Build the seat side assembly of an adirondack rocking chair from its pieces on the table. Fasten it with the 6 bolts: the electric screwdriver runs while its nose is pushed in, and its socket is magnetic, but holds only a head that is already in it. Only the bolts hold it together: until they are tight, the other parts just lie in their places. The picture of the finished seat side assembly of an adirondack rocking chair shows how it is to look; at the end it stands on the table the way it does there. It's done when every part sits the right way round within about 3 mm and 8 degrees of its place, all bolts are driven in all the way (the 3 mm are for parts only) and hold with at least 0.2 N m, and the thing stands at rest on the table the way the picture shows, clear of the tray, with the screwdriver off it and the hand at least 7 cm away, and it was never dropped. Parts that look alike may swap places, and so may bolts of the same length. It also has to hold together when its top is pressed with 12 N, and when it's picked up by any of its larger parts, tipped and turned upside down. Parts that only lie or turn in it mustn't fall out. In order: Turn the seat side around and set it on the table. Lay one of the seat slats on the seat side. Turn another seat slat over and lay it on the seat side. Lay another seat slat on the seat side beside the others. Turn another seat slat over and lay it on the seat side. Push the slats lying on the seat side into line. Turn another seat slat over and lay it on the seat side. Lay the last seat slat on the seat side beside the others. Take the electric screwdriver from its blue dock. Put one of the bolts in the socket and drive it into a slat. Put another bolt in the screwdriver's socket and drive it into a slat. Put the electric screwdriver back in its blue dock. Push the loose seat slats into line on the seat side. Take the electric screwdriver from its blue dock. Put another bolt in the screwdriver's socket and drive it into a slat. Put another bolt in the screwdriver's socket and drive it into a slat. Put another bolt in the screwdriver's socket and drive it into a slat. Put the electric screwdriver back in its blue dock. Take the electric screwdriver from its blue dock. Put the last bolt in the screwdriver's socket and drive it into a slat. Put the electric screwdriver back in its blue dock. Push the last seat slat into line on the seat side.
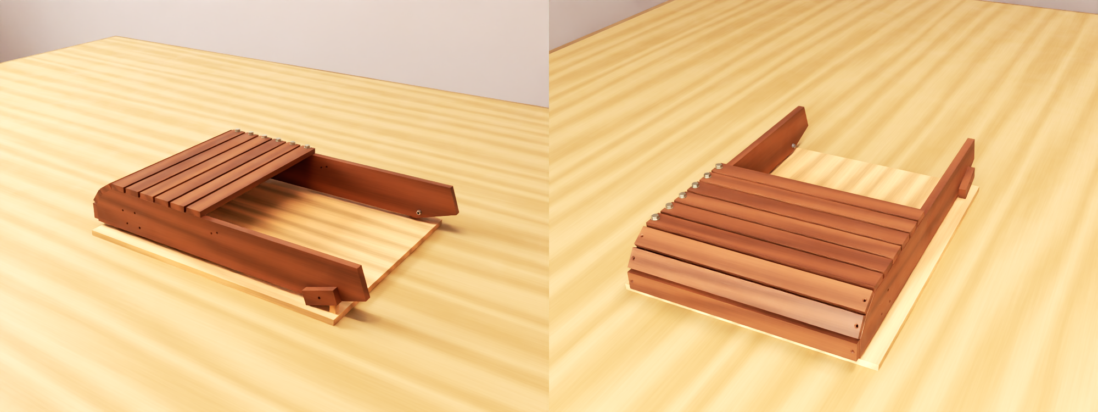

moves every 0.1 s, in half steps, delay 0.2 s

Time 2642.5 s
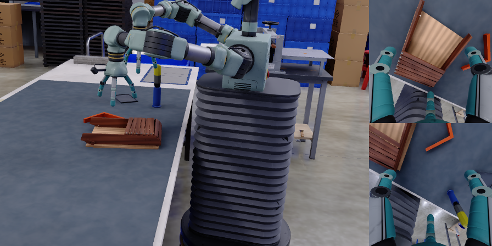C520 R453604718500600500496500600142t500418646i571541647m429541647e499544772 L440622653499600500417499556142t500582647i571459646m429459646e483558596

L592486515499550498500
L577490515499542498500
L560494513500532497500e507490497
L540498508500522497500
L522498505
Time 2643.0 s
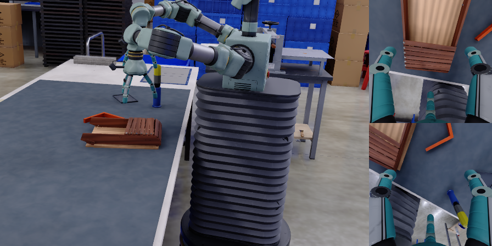C520 R453604718500600500496500600142t500418646i571541647m429541647e499544772 L457620656499600500441500581142t500582647i571459646m429459646e487556592

hold
hold
L504496502
hold
hold
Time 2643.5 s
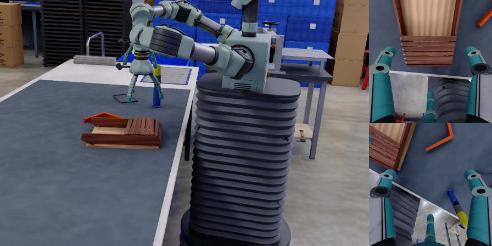C520 R453604718500600500496500600142t500418646i571541647m429541647e499544772 L461620657501600500447500585142t500582647i571459646m429459646e487555592

hold
hold
hold
hold
hold
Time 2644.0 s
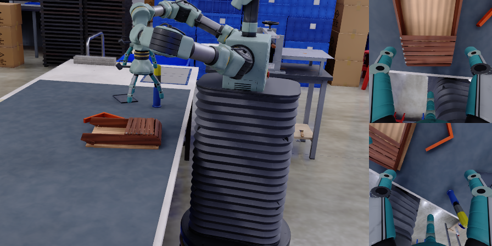C520 R453604718500600500496500600142t500418646i571541647m429541647e499544772 L461620657501600500447500585142t500582647i571459646m429459646e487555592

done
